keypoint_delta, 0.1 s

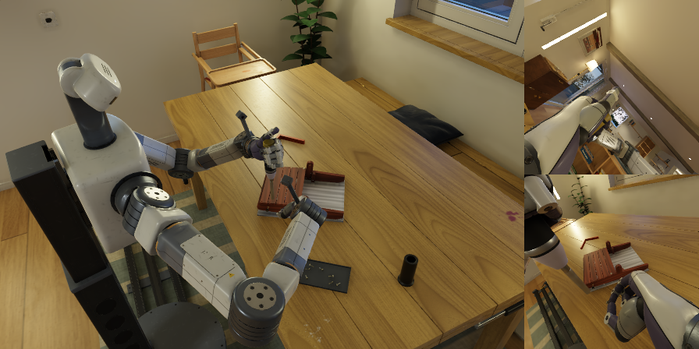R 0 847 855, -64 67 36, 63 20 75, 0, tips 18 41 106, 20 53 107, 6 45 62, -10 43 56, -22 42 51. L -44 622 840, -22 -25 -94, -95 27 15, 0, tips 68 -94 80, 22 -49 87, 5 -45 83, -11 -42 79, -29 -46 75. Base. Camera 1037, -4 63 78, 100 7 0

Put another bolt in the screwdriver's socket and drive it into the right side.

R507507506482483491486488498t502512492i501488493m500500500r500500500l500500500 L500499500500501500500501500t497499500i500501496m500500496r500500497l500500499 B500500500
